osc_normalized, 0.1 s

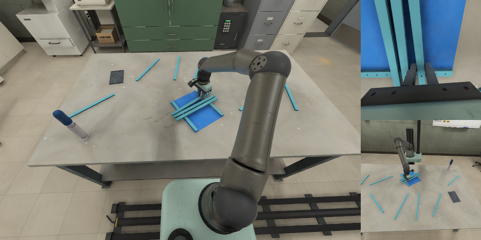R 637 7 25, 1 -1 -100, 80 60 0, 21. Base. Camera 5 149 671, 57 -1 -82, -2 -100 0

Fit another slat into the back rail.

[0.003, 0.003, 0.007, -0.055, 0.070, 0.000, 0.61, 0.000, 0.000, 0.000]
